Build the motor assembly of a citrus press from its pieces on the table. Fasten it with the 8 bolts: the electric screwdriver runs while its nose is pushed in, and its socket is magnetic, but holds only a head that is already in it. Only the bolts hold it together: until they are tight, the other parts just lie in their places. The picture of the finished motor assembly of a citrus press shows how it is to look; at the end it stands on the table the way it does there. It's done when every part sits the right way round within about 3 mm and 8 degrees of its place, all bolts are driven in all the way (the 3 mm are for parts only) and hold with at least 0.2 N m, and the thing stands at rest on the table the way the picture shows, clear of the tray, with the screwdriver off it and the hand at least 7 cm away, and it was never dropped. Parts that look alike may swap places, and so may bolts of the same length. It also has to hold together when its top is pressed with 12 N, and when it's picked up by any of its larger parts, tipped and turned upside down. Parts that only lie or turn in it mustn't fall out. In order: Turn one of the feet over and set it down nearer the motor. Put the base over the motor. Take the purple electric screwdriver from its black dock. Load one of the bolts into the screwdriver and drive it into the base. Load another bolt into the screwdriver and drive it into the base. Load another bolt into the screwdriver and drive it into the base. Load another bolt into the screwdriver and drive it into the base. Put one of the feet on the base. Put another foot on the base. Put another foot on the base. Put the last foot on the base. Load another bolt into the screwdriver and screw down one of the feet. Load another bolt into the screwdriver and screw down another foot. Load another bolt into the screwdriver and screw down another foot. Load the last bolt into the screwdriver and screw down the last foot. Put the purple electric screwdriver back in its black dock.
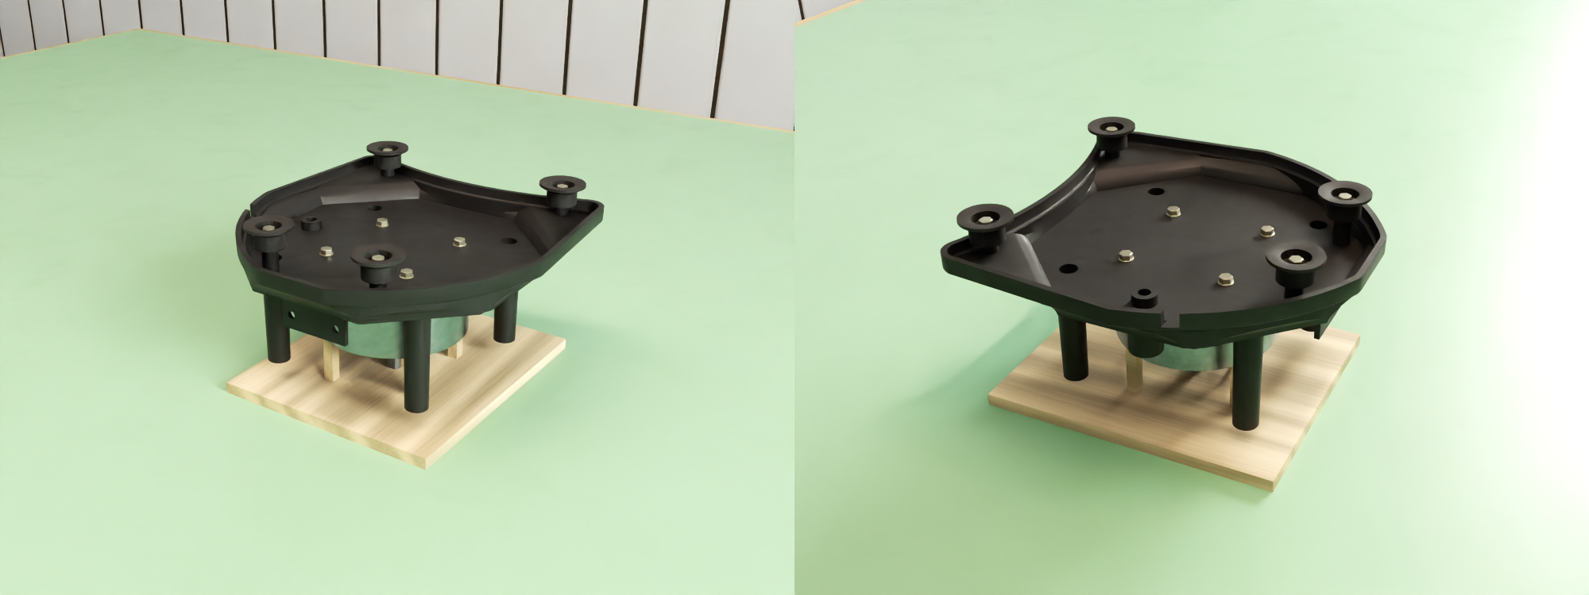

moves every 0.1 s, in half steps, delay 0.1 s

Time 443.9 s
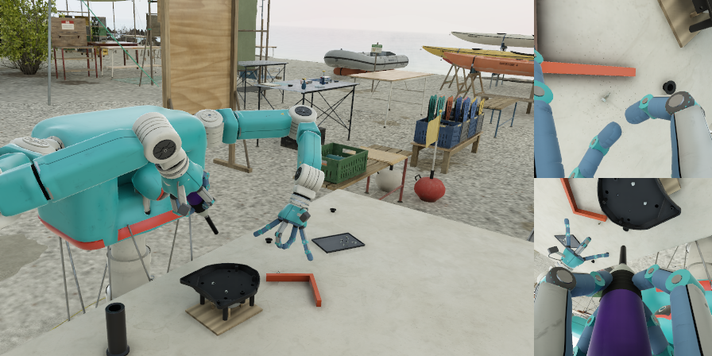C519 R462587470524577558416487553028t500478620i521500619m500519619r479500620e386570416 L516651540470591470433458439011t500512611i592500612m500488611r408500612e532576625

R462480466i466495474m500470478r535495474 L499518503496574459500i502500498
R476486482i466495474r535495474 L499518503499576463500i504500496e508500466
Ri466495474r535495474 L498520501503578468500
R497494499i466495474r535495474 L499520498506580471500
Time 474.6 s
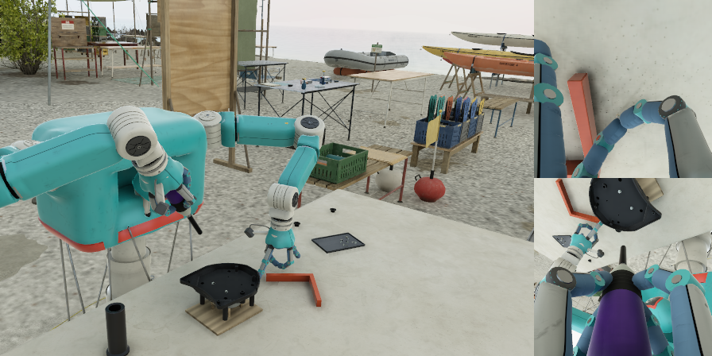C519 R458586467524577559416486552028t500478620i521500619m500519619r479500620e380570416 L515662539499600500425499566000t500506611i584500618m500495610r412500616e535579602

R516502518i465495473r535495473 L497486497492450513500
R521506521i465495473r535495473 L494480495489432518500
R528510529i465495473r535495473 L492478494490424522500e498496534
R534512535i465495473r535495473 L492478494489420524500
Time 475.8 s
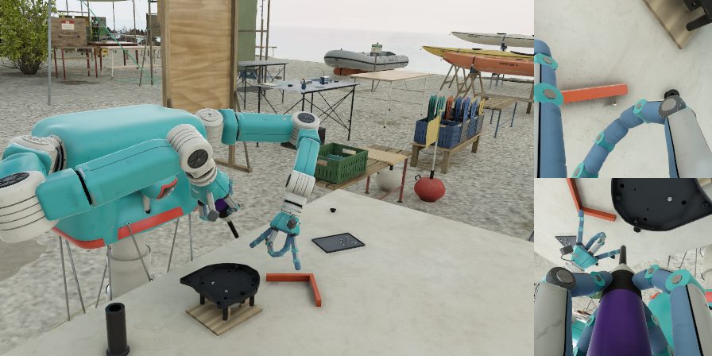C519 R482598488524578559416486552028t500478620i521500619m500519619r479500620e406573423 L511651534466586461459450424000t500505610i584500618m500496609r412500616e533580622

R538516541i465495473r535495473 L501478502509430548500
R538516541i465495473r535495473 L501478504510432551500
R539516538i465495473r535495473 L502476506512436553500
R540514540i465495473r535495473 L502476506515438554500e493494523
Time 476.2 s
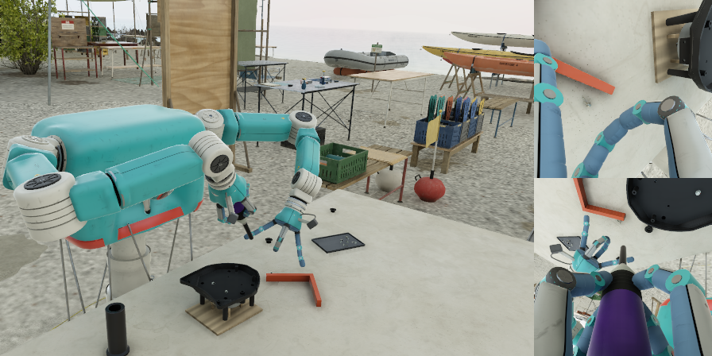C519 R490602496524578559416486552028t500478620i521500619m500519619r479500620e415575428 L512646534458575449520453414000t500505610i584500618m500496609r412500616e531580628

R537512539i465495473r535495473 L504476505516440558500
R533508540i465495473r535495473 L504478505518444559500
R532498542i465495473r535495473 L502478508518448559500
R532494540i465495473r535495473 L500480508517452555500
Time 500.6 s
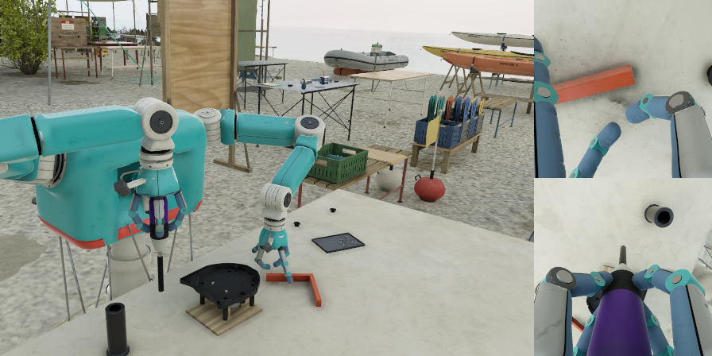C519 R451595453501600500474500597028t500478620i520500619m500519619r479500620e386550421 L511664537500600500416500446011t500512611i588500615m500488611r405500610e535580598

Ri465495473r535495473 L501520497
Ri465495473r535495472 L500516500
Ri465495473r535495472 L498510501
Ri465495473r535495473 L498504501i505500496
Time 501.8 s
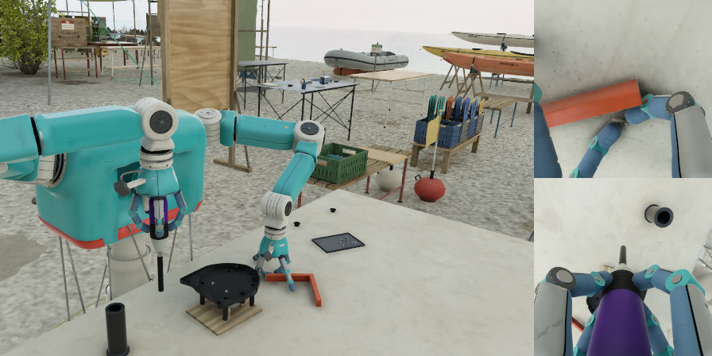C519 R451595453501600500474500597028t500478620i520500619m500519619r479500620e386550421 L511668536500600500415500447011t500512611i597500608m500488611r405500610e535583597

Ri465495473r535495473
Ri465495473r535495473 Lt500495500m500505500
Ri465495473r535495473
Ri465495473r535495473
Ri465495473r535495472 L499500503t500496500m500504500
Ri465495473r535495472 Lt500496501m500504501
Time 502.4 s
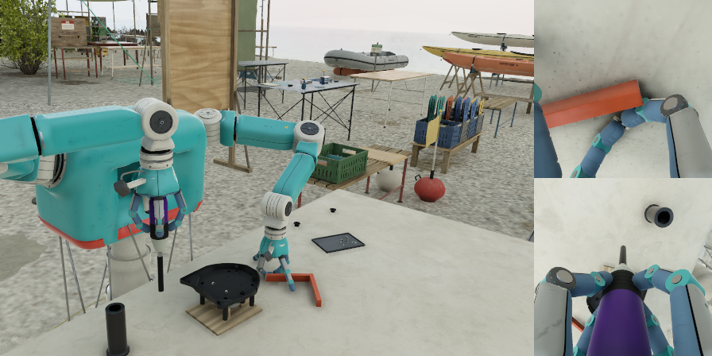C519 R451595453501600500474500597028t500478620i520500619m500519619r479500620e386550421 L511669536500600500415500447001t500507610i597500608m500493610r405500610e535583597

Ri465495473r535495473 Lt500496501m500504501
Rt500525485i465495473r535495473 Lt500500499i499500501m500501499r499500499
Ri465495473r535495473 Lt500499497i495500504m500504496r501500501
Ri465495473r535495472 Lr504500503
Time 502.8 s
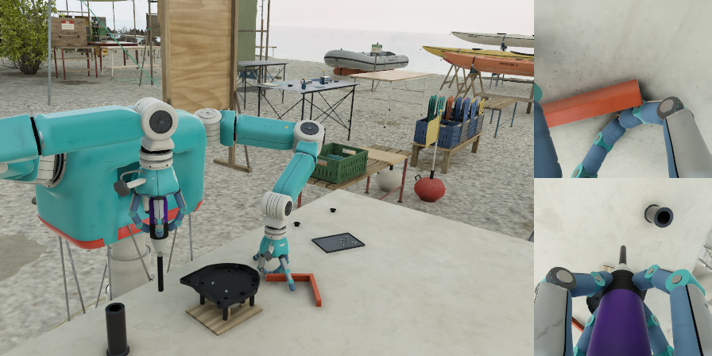C519 R451595453501600500474500597028t500478620i520500619m500519619r479500620e386550421 L511669536500600500415500447000t500506610i594500610m500494610r406500610e535583597

Ri465495473r535495472 Lt500497498i495500504m500505497r505500504
Ri465495473r535495472 Li495500504m500504498r505500504
Ri465495473r535495472 Lr505500504
Ri465495473r535495472 L499494503t500497499i495500504r505500504
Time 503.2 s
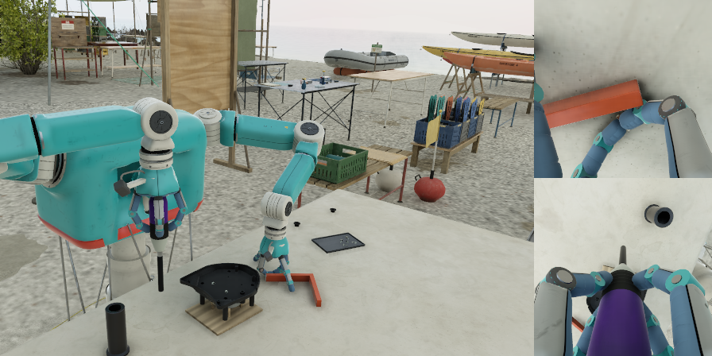C519 R451595453501600500474500597028t500478620i520500619m500519619r479500620e386550421 L511669536500600500415500447000t500505610i593500611m500494610r407500612e535583597

Ri465495473r535495472 L499484503i495500504r505500504
Ri465495473r535495472 L499474503i495500504
Ri465495473r535495472 L498468501i494500504m500505497
Ri465495473r535495472 L498470501
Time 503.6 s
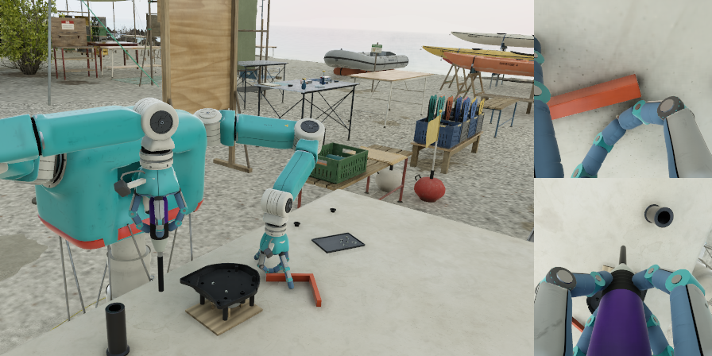C519 R451595453501600500474500597028t500478620i520500619m500519619r479500620e386550421 L511664536500600500415500447000t500505611i586500616m500494611r412500615e535580598

Ri465495473r535495472
Ri465495473r535495472 Li497500502
Ri465495473r535495472 Li497500502
Ri465495473r535495472 L498496501
Ri465495473r535495472
Ri465495473r535495472
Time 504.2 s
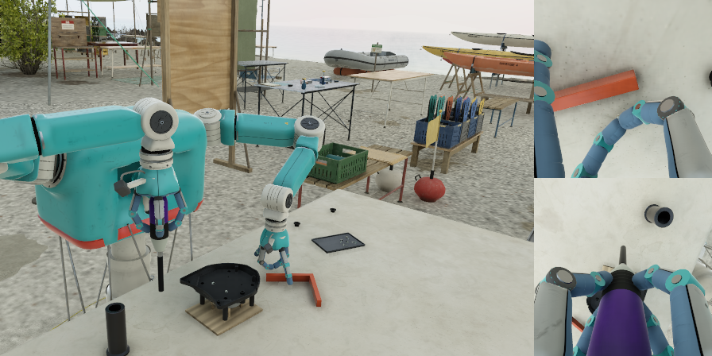C519 R451595453501600500474500597028t500478620i520500619m500519619r479500620e386550421 L511663536500600500415500447000t500505611i582500619m500494611r412500615e535579598

Ri465495473r535495472
Ri465495473r535495472
Ri465495473r535495472
Ri465495473r535495472
Ri465495473r535495472
Ri465495473r535495472
Ri465495473r535495472
Ri465495473r535495472
Ri465495473r535495472
Ri465495473r535495472
Ri465495473r535495472
Ri465495473r535495472
Ri465495473r535495472
Ri465495473r535495472
Ri465495473r535495472
Ri465495473r535495472
Ri465495473r535495472
Ri465495473r535495472
Ri465495473r535495472
Ri465495473r535495472
Ri465495473r535495472
R502496508502498499500i465495473r535495472 L501494502499494503500
R511498515505496496500i465495473r535495472 L504490501496484508500
R526502530508490491500i465495473r535495472 L508482500493466517500
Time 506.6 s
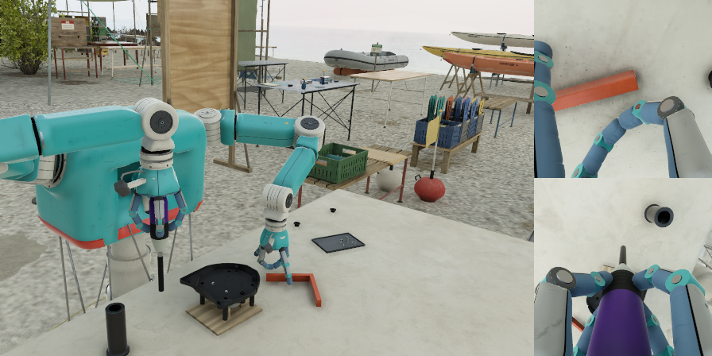C519 R452595454501600501473499596028t500478620i520500619m500519619r479500620e387550421 L511662536498600499417498444000t500505611i582500619m500494611r412500615e535579599

R542506548512482486500i465495473r535495472 L512474498489446526500
R555508562518476484500i465495473r535495472 L514468498485432534500
R561508569521474481500i465495473r535495472 L516468499484426536500e495494564
R562510571521472481500i465495473r535495472 L518466498484424536500
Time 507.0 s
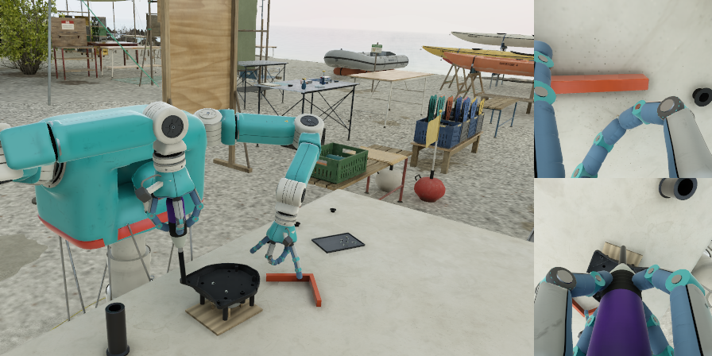C519 R464598466512598515457491590028t500478620i520500619m500519619r479500620e395554422 L514657535478596484456475413000t500505611i582500619m500494611r412500615e535579611

R564510570521472479500i465495473r535495472 L516466497485424538500
R564512570521472479500i465495473r535495472 L509468501488426543500
R564510570521474481500i465495473r535495472 L501468504495432550500
R562508571519474481500i465495473r535495472 L495466504499438557500
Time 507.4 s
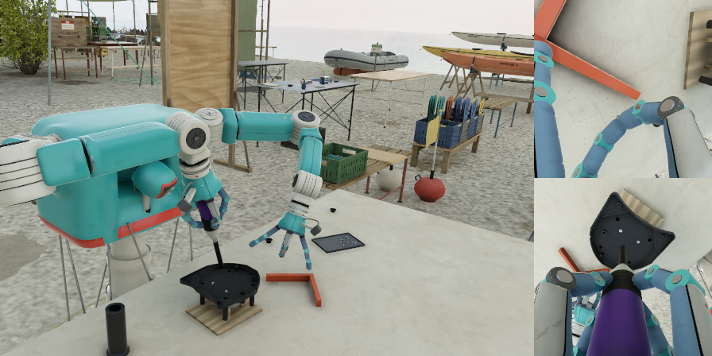C519 R476601480519593531440486579028t500478620i520500619m500519619r479500620e407562425 L516651535466586463510464407000t500505611i582500619m500494611r412500615e532579624

R561508569519474479500i465495473r535495472 L491466505503440562500
R563510568521474481500i465495473r535495472 L487468506503442562500
R563510568521474481500i465495473r535495472 L485468507503444562500
R559504569517476482500i465495473r535495472 L489474505503454551500
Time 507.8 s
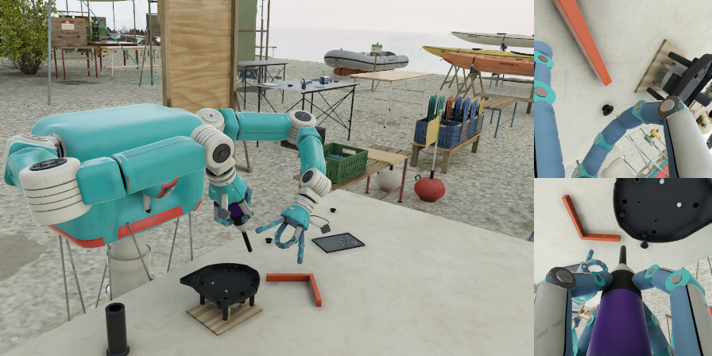C519 R492605497524582552422485561028t500478620i520500619m500519619r479500620e419572431 L514643535451566443567487427000t500505611i582500619m500494611r412500616e529581632

R555494569513484488500i465495473r535495472 L493480504503468535500
R544488560508492493500i465495473r535495472 L495486504500482521500
R528486544503496495500i465495473r535495472
R512488526i465495473r535495472
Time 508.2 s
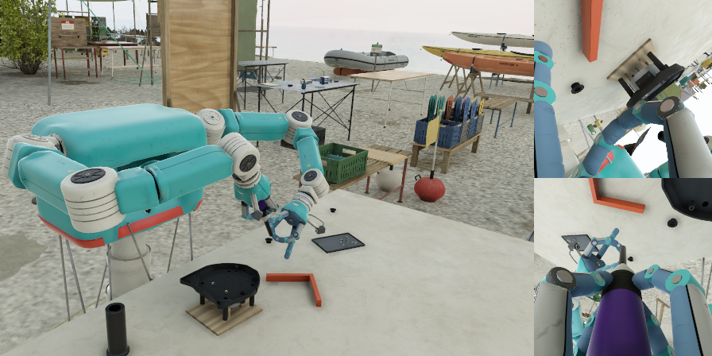C519 R502604510524577559416486553027t500478620i520500619m500519619r479500620e429575440 L513640536449557435579501439000t500505611i582500619m500494611r412500616e528582636

Ri465495473r535495472 L496498499500500500500
Ri465495473r535495472
Ri465495473r535495472 L498496501
R498494501i465495473r535495472
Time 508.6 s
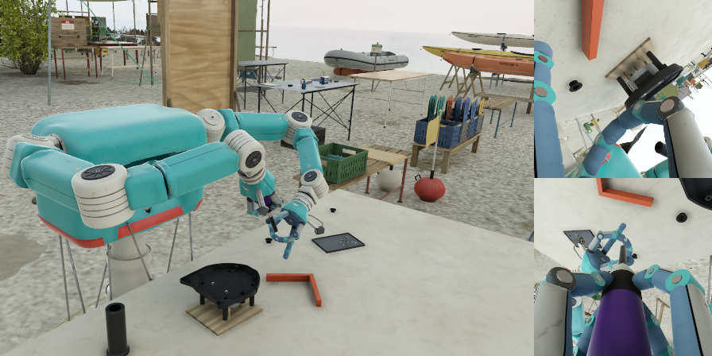C519 R503603511525577559416487553027t500478620i520500619m500519619r479500620e430574441 L513641535449557435579501439000t500505611i582500619m500494611r412500615e528582636

Ri465495473r535495472
Ri465495473r535495472
Ri465495473r535495472
Ri465495473r535495472
Ri465495473r535495472
Ri465495473r535495472
Ri465495473r535495472
Ri465495473r535495472
Ri465495473r535495472
Ri465495473r535495472
Ri465495473r535495472
Ri465495473r535495472
Ri465495473r535495472
Ri465495473r535495473
Ri465495473r535495473
Ri465495473r535495472
Ri465495473r535495472
Ri465495473r535495472
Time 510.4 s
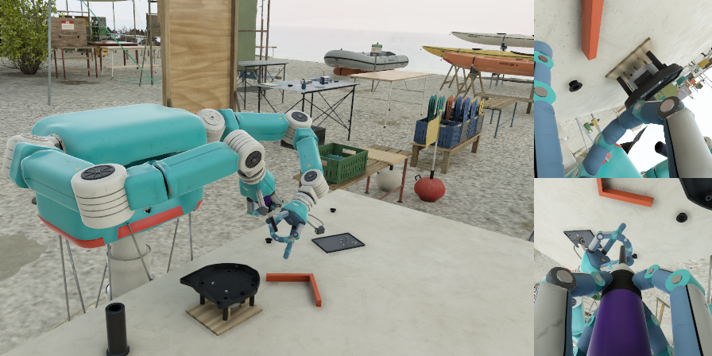C519 R503603511524577559416486553027t500478620i520500619m500519619r479500620e430574441 L513641535449557435579501439000t500505611i582500619m500494611r412500615e528582636

Ri465495473r535495473
Ri465495473r535495473
Ri465495473r535495472
Ri465495473r535495472
Ri465495473r535495472
Ri465495473r535495473
Ri465495473r535495473
Ri465495473r535495472
Ri465495473r535495472
Ri465495473r535495472
Ri465495473r535495473
Ri465495473r535495473
Ri465495473r535495472
Ri465495473r535495472
Ri465495473r535495472
Ri465495473r535495473
Ri465495473r535495473
Ri465495473r535495472
Ri465495473r535495472
Ri465495473r535495473
Ri465495473r535495473
Ri465495473r535495473
Ri465495473r535495472
Ri465495473r535495472
Ri465495473r535495473
Ri465495473r535495473
Ri465495473r535495473
Ri465495473r535495472
Ri465495473r535495472
Ri465495473r535495473
Ri465495473r535495473
Ri465495473r535495473
Ri465495473r535495472
Ri465495473r535495472
Ri465495473r535495473
Ri465495473r535495473
Ri465495473r535495473
Ri465495473r535495472
Ri465495473r535495472
Ri465495473r535495473
Ri465495473r535495473
Ri465495473r535495473
Ri465495473r535495472
Ri465495473r535495472
Ri465495473r535495473
Ri465495473r535495473
Ri465495473r535495473
Ri465495473r535495472
Ri465495473r535495472
Ri465495473r535495473
Ri465495473r535495473
Ri465495473r535495473
Ri465495473r535495473
Ri465495473r535495472
Ri465495473r535495472
Ri465495473r535495473
Ri465495473r535495473
Ri465495473r535495473
Ri465495473r535495473
Ri465495473r535495473
Ri465495473r535495473
Ri465495473r535495472
Ri465495473r535495472
Ri465495473r535495473
Ri465495473r535495473
Ri465495473r535495473
Ri465495473r535495473
Ri465495473r535495473
Ri465495473r535495473
Ri465495473r535495473
Ri465495473r535495473
Ri465495473r535495473
Ri465495473r535495473
Ri465495473r535495473
Ri465495473r535495472
Ri465495473r535495472
Ri465495473r535495473
Ri465495473r535495473
Ri465495473r535495473
Ri465495473r535495473
Ri465495473r535495473
Ri465495473r535495473
Ri465495473r535495473
Ri465495473r535495473
Ri465495473r535495473
Ri465495473r535495473
Ri465495473r535495473
Ri465495473r535495472
Ri465495473r535495472
Ri465495473r535495473
Ri465495473r535495473
Ri465495473r535495473
Ri465495473r535495473
Ri465495473r535495473
Ri465495473r535495473
R499500503501504504500i465495473r535495473
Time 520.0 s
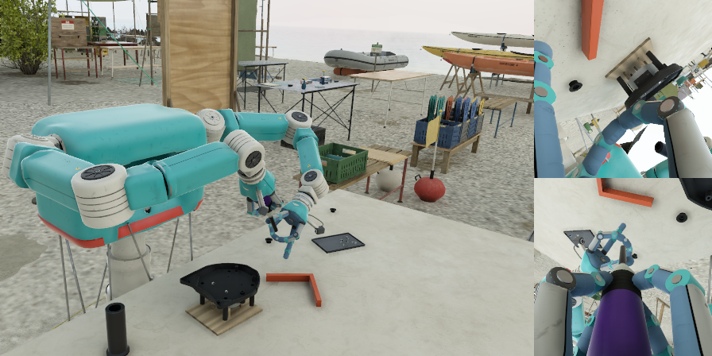C519 R503603511524577559416486553027t500478620i520500619m500519619r479500620e430574441 L513641535449557435579501439000t500505611i582500619m500494611r412500615e528582636

R499504504503510510500i465495473r535495473
R500512508505518515500i465495473r535495472
R503518510506526519500i465495473r535495473
R503518510505522515500i465495473r535495473
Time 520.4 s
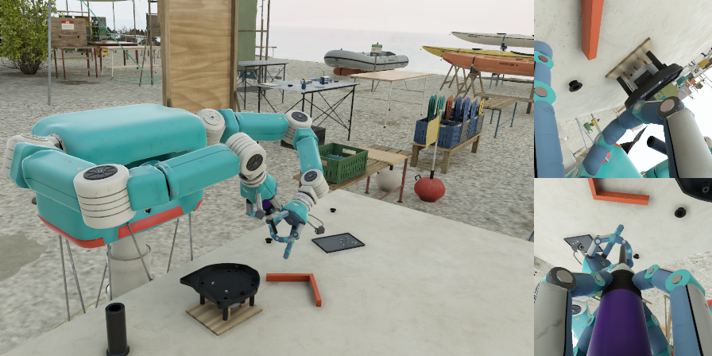C519 R503608512524578558427475564027t500478620i520500619m500519619r479500620e430575442 L513641535449557435579501439000t500505611i582500619m500494611r412500615e528582636

R501514510505514509500i465495473r535495473
R500508508504508505500i465495473r535495472
R500504506501502502500i465495473r535495473
Ri465495473r535495473
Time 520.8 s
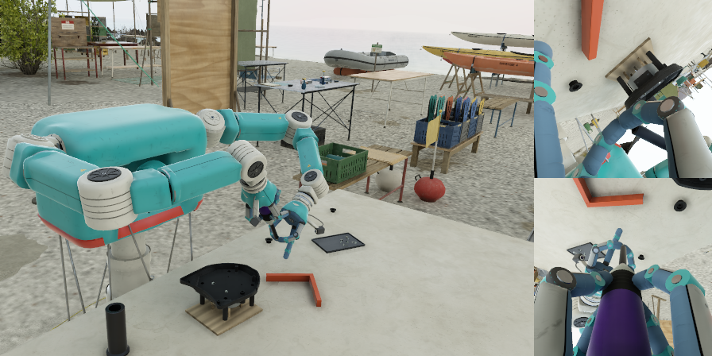C519 R504610514524578558431471567027t500478620i520500619m500519619r479500620e431576443 L513641535449557435579501439000t500505611i582500619m500494611r412500615e528582636

Ri465495473r535495473 L499496503
Ri465495473r535495473
Ri465495473r535495473
Ri465495473r535495473
Ri465495473r535495473
Ri465495473r535495473
Ri465495473r535495473
Ri465495473r535495473
Ri465495473r535495473
Ri465495473r535495473
R499496503i465495473r535495473
R499498504i465495473r535495473
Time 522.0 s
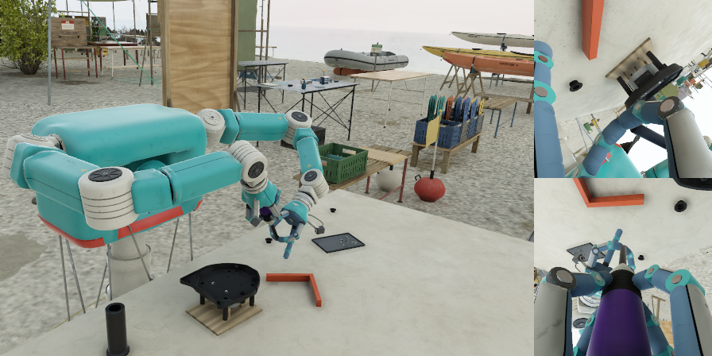C519 R504610514524578558431472567027t500478620i520500619m500519619r479500620e431576443 L513640535449557435579501439000t500505611i582500619m500494611r412500615e528582636

R499498504i465495473r535495473
R499498503i465495473r535495473
R499498503i465495473r535495473
R499498503i465495473r535495473
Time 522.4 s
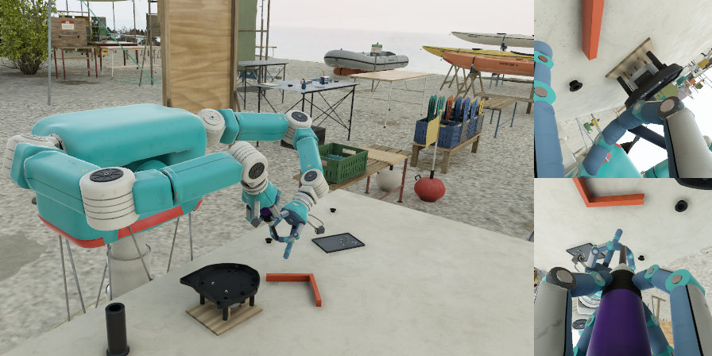C519 R504611514524578558431472567027t500478620i520500619m500519619r479500620e432576443 L513641535449557435579501439000t500505611i582500619m500494611r412500615e528582636

R499498503i465495473r535495473
R495496504497502499500i465495473r535495473
R492494507496502495500i465495473r535495473
R492494507496502493500i465495473r535495473
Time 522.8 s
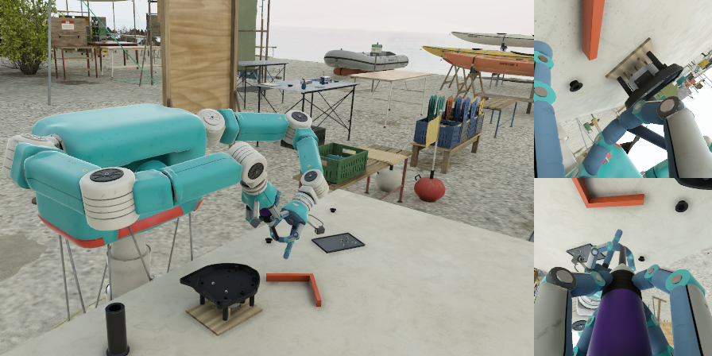C519 R504611515526578557431474568027t500478620i520500619m500519619r479500620e431576443 L513641536449557435579501439000t500505611i582500619m500494611r412500615e528582636

R492496507496502495500i465495473r535495473
R493496504i465495473r535495473
R496494501i465495473r535495473
R498490494503498501500i465495473r535495473
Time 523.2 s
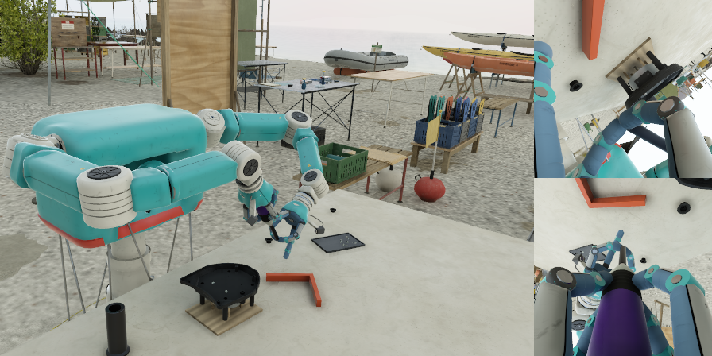C519 R503611516528578555431476569027t500478620i520500619m500519619r479500620e431575442 L513641536449557435579501438000t500505611i582500619m500494611r412500615e528582636

R498482488503496503500i465495473r535495473
R498470482499484496500i465495473r535495473
R498458480493472485500i465495473r535495473
R497462484493472483500i465495473r535495473 Lt500497498
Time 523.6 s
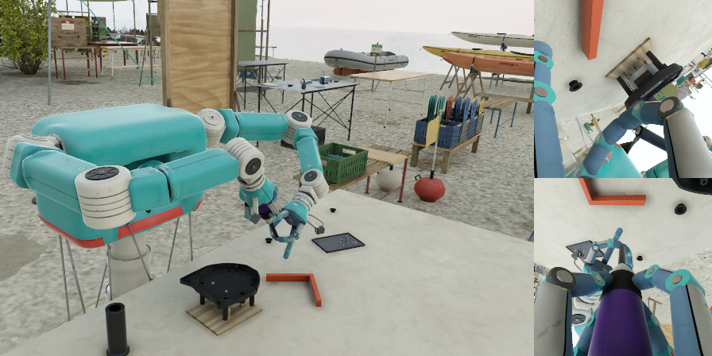C519 R503605512524578558421481559027t500478620i520500619m500519619r479500620e430574441 L513640535449557435579501439000t500504610i582500619m500496610r412500615e528582636

R497474490495480485500i465495473r535495473
R497484497497490490500i465495473r535495473 Lt500498499
Ri465495473r535495473
R499494503500498500500i465495473r535495473 L498496501
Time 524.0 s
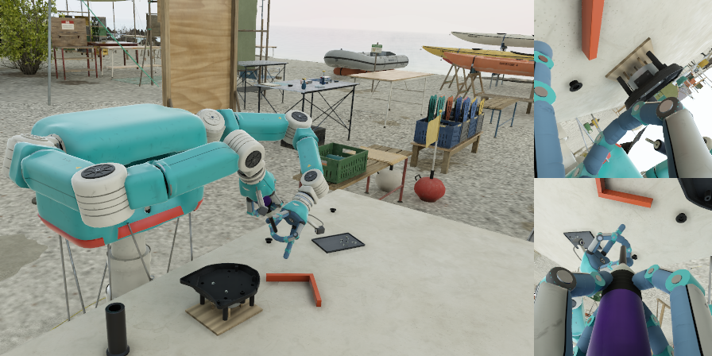C519 R503603511524578558416487553027t500478620i520500619m500519619r479500620e430574441 L513641535449557435579501439000t500504610i582500619m500496610r412500615e528582636

Ri465495473r535495473
Ri465495473r535495473
Ri465495473r535495473
Ri465495473r535495473
Ri465495473r535495473
Ri465495473r535495473
Ri465495473r535495473
Ri465495473r535495473
Ri465495473r535495473
Ri465495473r535495473
Ri465495473r535495473
Ri465495473r535495473
Ri465495473r535495473
Ri465495473r535495473
Ri465495473r535495473
Ri465495473r535495473
Ri465495473r535495473
Ri465495473r535495473
Ri465495473r535495473
Ri465495473r535495473
Ri465495473r535495473
Ri465495473r535495473
Ri465495473r535495473
Ri465495473r535495473
Ri465495473r535495473
Ri465495473r535495473
Ri465495473r535495473
Ri465495473r535495473
Ri465495473r535495473
Ri465495473r535495473
Ri465495473r535495473
Ri465495473r535495473
Ri465495473r535495473
Ri465495473r535495473
Ri465495473r535495473
Ri465495473r535495473
Ri465495473r535495473
Ri465495473r535495473
Ri465495473r535495473
Ri465495473r535495473
Ri465495473r535495473
Ri465495473r535495473
Ri465495473r535495473
Ri465495473r535495473
Ri465495473r535495473
Ri465495473r535495473
Ri465495473r535495473
Ri465495473r535495473
Ri465495473r535495473
Ri465495473r535495473
Ri465495473r535495473
Ri465495473r535495473
Ri465495473r535495473
Ri465495473r535495473
Ri465495473r535495473
Ri465495473r535495473
Ri465495473r535495473
Ri465495473r535495473
Ri465495473r535495473
Ri465495473r535495473
Ri465495473r535495473
Ri465495473r535495473
Ri465495473r535495473
Ri465495473r535495473
Ri465495473r535495473
Ri465495473r535495473
Ri465495473r535495473
Ri465495473r535495473
Ri465495473r535495473
Ri465495473r535495473
Ri465495473r535495473
Ri465495473r535495473
Ri465495473r535495473
Ri465495473r535495473
Ri465495473r535495473
Ri465495473r535495473
Ri465495473r535495473
Ri465495473r535495473
Ri465495473r535495473
Ri465495473r535495473
Ri465495473r535495473
Ri465495473r535495473
Ri465495473r535495473
Ri465495473r535495473
Ri465495473r535495473
Ri465495473r535495473
Ri465495473r535495473
Ri465495473r535495473
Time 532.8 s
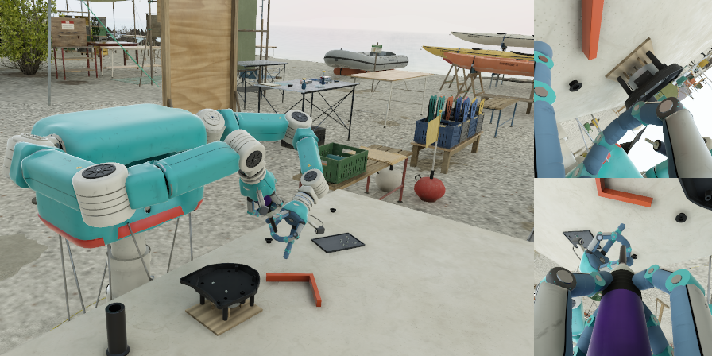C519 R503604511524578558416486553027t500478620i520500619m500519619r479500620e430574441 L513640535449557435579501439000t500504610i582500619m500496610r412500615e528582636

Ri465495473r535495473
Ri465495473r535495473
Ri465495473r535495473
Ri465495473r535495473
Ri465495473r535495473
Ri465495473r535495473
Ri465495473r535495473
Ri465495473r535495473
Ri465495473r535495473
Ri465495473r535495473
Ri465495473r535495473
Ri465495473r535495473
Ri465495473r535495473
Ri465495473r535495473
Ri465495473r535495473
Ri465495473r535495473
Ri465495473r535495473
Ri465495473r535495473
Ri465495473r535495473
Ri465495473r535495473
Ri465495473r535495473
Ri465495473r535495473
Ri465495473r535495473
Ri465495473r535495473
Ri465495473r535495473
Ri465495473r535495473
Ri465495473r535495473
Ri465495473r535495473
Ri465495473r535495473
Ri465495473r535495473
Ri465495473r535495473
Ri465495473r535495473
Ri465495473r535495473
Ri465495473r535495473
Ri465495473r535495473
Ri465495473r535495473
Ri465495473r535495473
Ri465495473r535495473
Ri465495473r535495473
Ri465495473r535495473
Ri465495473r535495473
Ri465495473r535495473
Ri465495473r535495473
Ri465495473r535495473
Ri465495473r535495473
Ri465495473r535495473
Ri465495473r535495473
Ri465495473r535495473
Ri465495473r535495473
Ri465495473r535495473
Ri465495473r535495473
Ri465495473r535495473
Ri465495473r535495473
Ri465495473r535495473
Ri465495473r535495473
Ri465495473r535495473
Ri465495473r535495473
Ri465495473r535495473
Ri465495473r535495473
Ri465495473r535495473
Ri465495473r535495473
Ri465495473r535495473
Ri465495473r535495473
Ri465495473r535495473
Ri465495473r535495473
Ri465495473r535495473
Ri465495473r535495473
Ri465495473r535495473
Ri465495473r535495473
Ri465495473r535495473
Ri465495473r535495473
Ri465495473r535495473
Ri465495473r535495473
Ri465495473r535495473
Ri465495473r535495473
Ri465495473r535495473
Ri465495473r535495473
Ri465495473r535495473
Ri465495473r535495473
Ri465495473r535495473
Ri465495473r535495473
Ri465495473r535495473
Ri465495473r535495473
Ri465495473r535495473
Ri465495473r535495473
Ri465495473r535495473
Ri465495473r535495473
Ri465495473r535495473
Ri465495473r535495473
Ri465495473r535495473
R497494499500502500500i465495473r535495473
R494492494494508506500i465495473r535495473 L505490509
R487490485485518513500i465495473m501471480r535495473 L512482519499502498500
R478482476474534523500i465495473r535495473 L530486537503508491500
R468478464463550535500i465495473r535495473 L550496553508518479500
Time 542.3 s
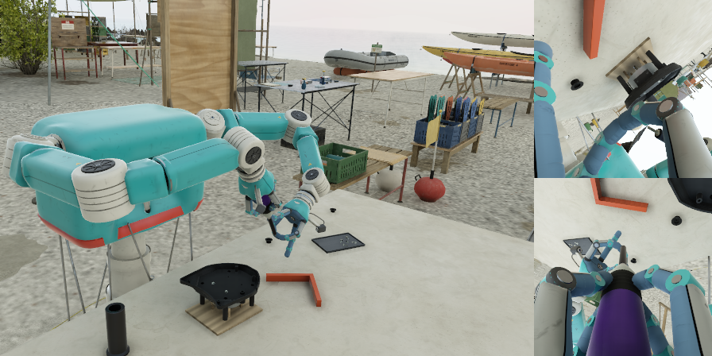C519 R500603507523586546426485566027t500478620i520500619m500519619r479500620e429566441 L516639539449559437577499437000t500504610i582500619m500496610r412500615e527580638

R465474454456558541500i465495473r535495473 L563504562511526469500
R467478454454560542500i465495473r535495473 L568512565514532464500e500476500
R470498457459554536500i465495473r535495473 L570516562515534462500t500500499i503500498m500501498r499500499
R472524465467542529500i465495473r535495472 L569518560515534462500t500505500i509500494m500496500r496500497
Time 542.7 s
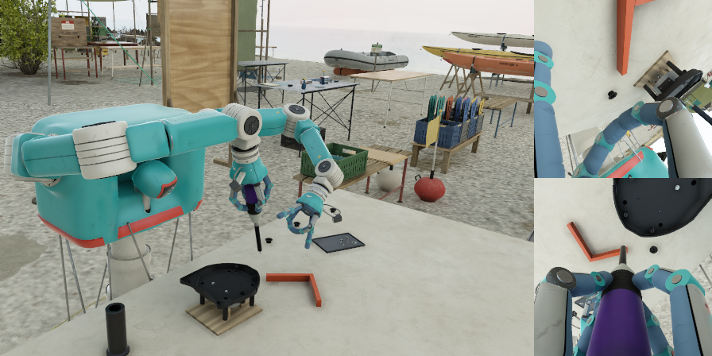C519 R494600498510599513459492591027t500478620i520500619m500519619r479500620e431550449 L529641551453574452563489423000t500504610i582500619m500496610r412500615e526575639

R480538477481524519500i465495473r535495473 L568518563516534464500t500508501i511500493m500493501r493500494
R490536488i465495473r535495473 L570516564515534462500i510500492m500493502
R494526495i465495473m501471479r535495472 L570516564513532462500t500504501i507500494
R496514499i465495473m501471479r535495472 L567520561513532462500i503500497r498500498
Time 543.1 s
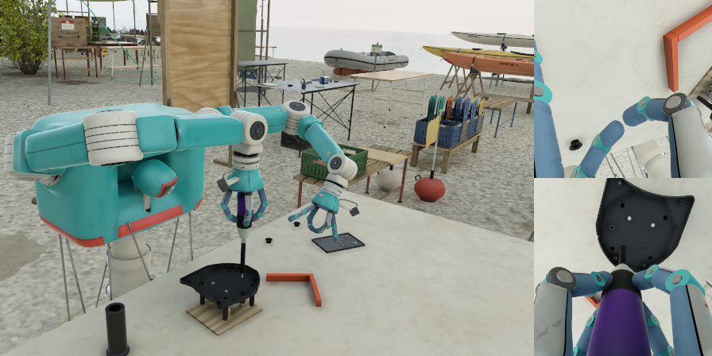C519 R490608493500600500474500597027t500478620i520500619m500519619r479500620e432552450 L545646565467590471537484409008t500511611i592500612m500490611r408500612e526573639

R498502501i465495473r535495472 L565522561515534462500
Ri465495473r535495473 L564524564518534463500i503500497m500499500r498500498
Ri465495473r535495473 L558534557519534467500
Ri465495473r535495473 L548544548518534471500i503500497
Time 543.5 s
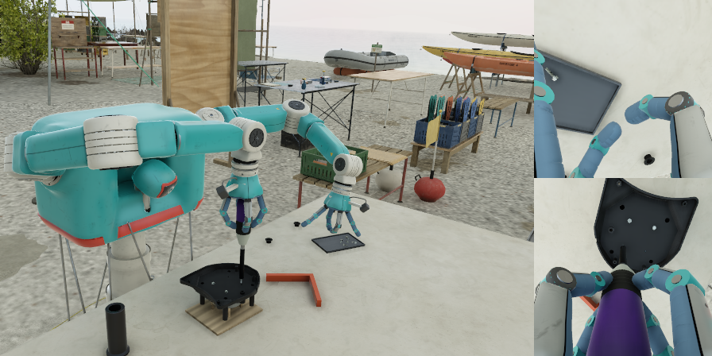C519 R490610493500600500474500597027t500478620i520500619m500519619r479500620e432552449 L560652579487598488510489401010t500512611i592500612m500488611r409500613e526574639

Ri465495473r535495472 L533540532516528478500
Ri465495473r535495472 L521528519513518488500
Ri465495473r535495473 L509514510506508494500
Ri465495473r535495473
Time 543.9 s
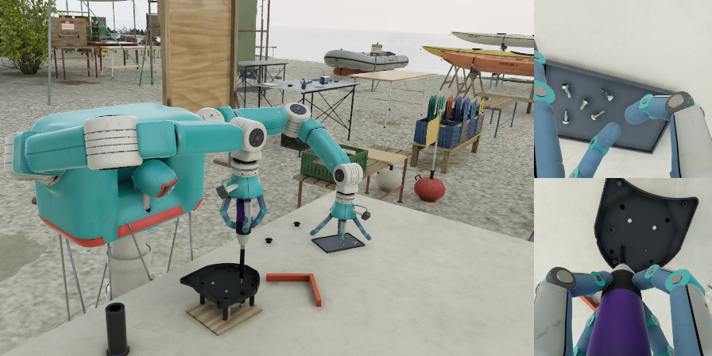C519 R490610493500600500474500597027t500478620i520500619m500519619r479500620e432552449 L567661585499600500491500400011t500512611i591500613m500488611r410500614e527576638

Ri465495473r535495472
Ri465495473r535495472
Ri465495473r535495472
Ri465495473r535495473
Ri465495473r535495473
Ri465495473r535495472
Ri465495473r535495472
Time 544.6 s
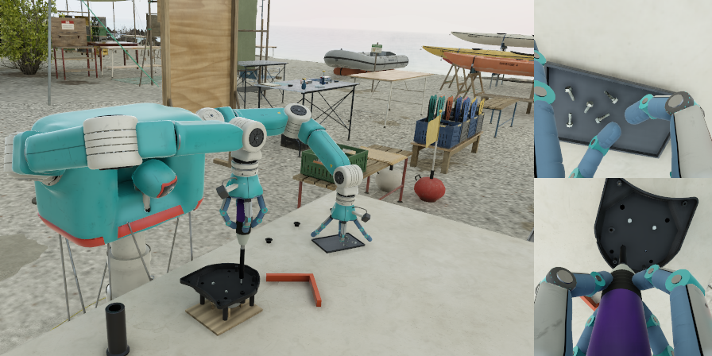C519 R490610493500600500474500597027t500478620i520500619m500519619r479500620e432552449 L567661585500600500491500400011t500512611i591500613m500488611r410500614e527576638

Ri465495473r535495472
Ri465495473r535495473
Ri465495473r535495473
Ri465495473r535495472
Ri465495473r535495472
Ri465495473r535495472
Ri465495473r535495472
Ri465495473r535495472
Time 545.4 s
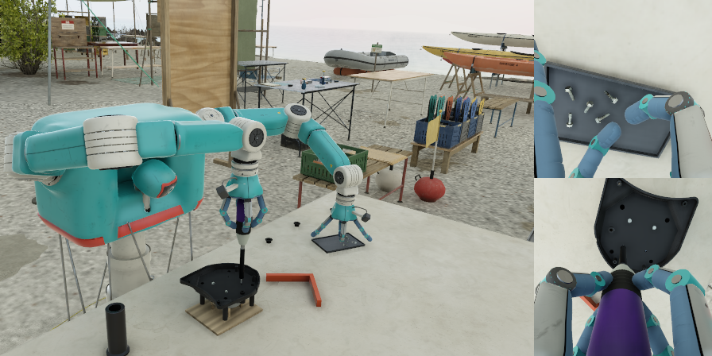C519 R490610493500600500474500597027t500478620i520500619m500519619r479500620e432552449 L567661585500600500491500400011t500512611i591500613m500488611r410500614e527576638

Ri465495473r535495472
Ri465495473r535495472
Ri465495473r535495472
Ri465495473r535495472
Ri465495473r535495472
Ri465495473r535495472
Ri465495473r535495472
Ri465495473r535495472
Ri465495473r535495472
Ri465495473r535495472
Ri465495473r535495472
Ri465495473r535495472
Ri465495473r535495472
Ri465495473r535495472
Ri465495473r535495472
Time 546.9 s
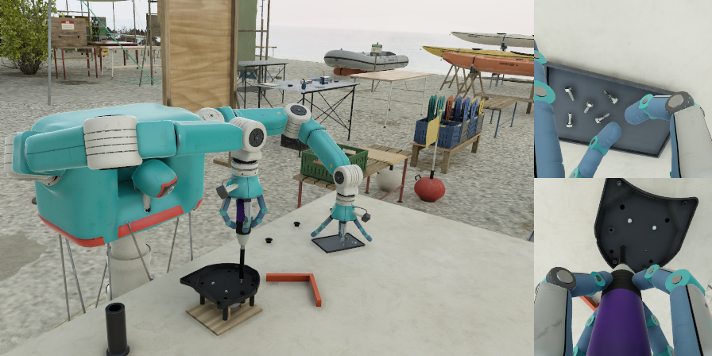C519 R490610493500600500474500597027t500478620i520500619m500519619r479500620e432552449 L567661585500600500491500400011t500512611i591500613m500488611r410500614e527576638

Ri465495473r535495472
Ri465495473r535495472
Ri465495473r535495472
Ri465495473r535495472
Ri465495473r535495472
Ri465495473r535495472
Ri465495473r535495472
Ri465495473r535495472
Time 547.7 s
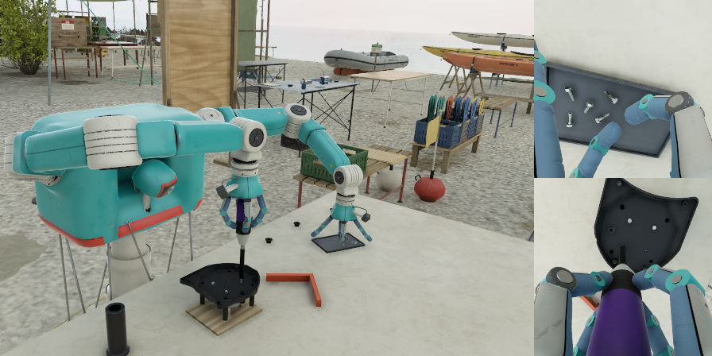C519 R490610493500600500474500597027t500478620i520500619m500519619r479500620e432552449 L567661585500600500491500400011t500512611i591500613m500488611r410500614e527576638

Ri465495473r535495472
Ri465495473r535495472
Ri465495473r535495472
Ri465495473r535495472
Ri465495473r535495472
Ri465495473r535495472
Ri465495473r535495472
Ri465495473r535495472
Ri465495473r535495472
Ri465495473r535495472
Ri465495473r535495472
Ri465495473r535495472
Ri465495473r535495472
Ri465495473r535495472
Ri465495473r535495472
Ri465495473r535495472
Ri465495473r535495472
Ri465495473r535495472
Ri465495473r535495472
Ri465495473r535495472
Ri465495473r535495472
Ri465495473r535495472
Ri465495473r535495472
Ri465495473r535495472
R498496501i465495473r535495472
R499498498i465495473r535495472
Ri465495473r535495472
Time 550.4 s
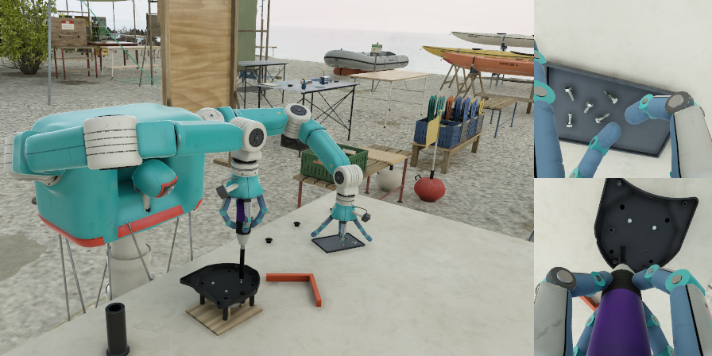C519 R490610493500600500474500597027t500478620i520500619m500519619r479500620e432552449 L567661585500600500491500400011t500512611i591500613m500488611r410500614e527576638

R498498501i465495473r535495472
R498498501i465495473r535495472
R498498501i465495473r535495472
R498498501i465495473r535495472
